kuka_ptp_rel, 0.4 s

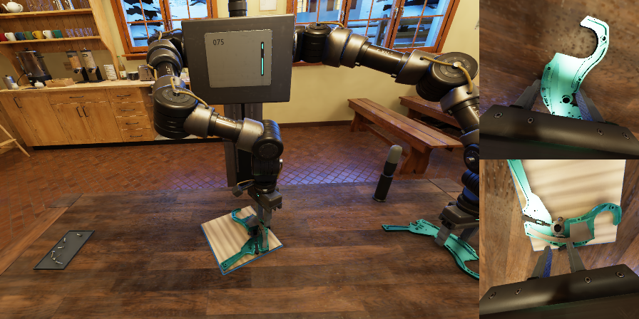R joints 72 -13 -108 78 -73 -16 58, 406 66 66, 2 -2 -100, -83 -55 -1, 29. L joints 69 58 -118 56 -45 13 -75, 449 631 16, 0 1 -100, 13 -99 -1, 68. Torso joints 823. Base. Camera 913 33 572, -87 -5 -49, -3 100 -5

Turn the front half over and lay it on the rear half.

R: PTP_REL {A1 0.00, A2 0.05, A3 0.01, A4 0.11, A5 -0.01, A6 -0.04, A7 0.06}
L: PTP_REL {A1 7.13, A2 4.87, A3 1.14, A4 8.76, A5 -6.78, A6 -3.02, A7 1.13}
L: GRIP(58.3)
